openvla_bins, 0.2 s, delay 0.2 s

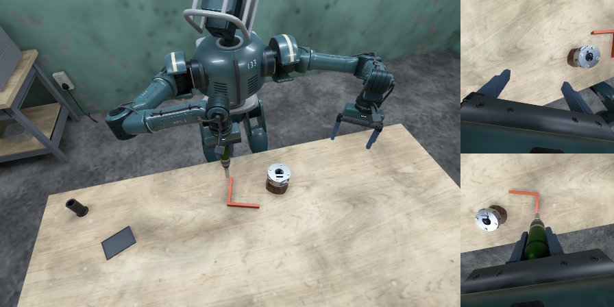R -19 3 796, 6 60 80, -98 20 -8, 34. L 414 -45 805, -5 77 63, -92 -28 28, 104. Base. Camera 907, -5 -60 -80

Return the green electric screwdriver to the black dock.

92 137 124 128 128 128 1 128 128 128 128 128 128 242 128 128 128
